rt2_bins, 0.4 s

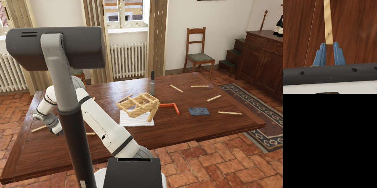R 432 443 72, 22 -36 -90, -85 -52 0, 15. Base. Camera -437 -22 874, 86 1 -50, 1 -100 0

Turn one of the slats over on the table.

0 123 133 101 175 155 131 228 128 128 128
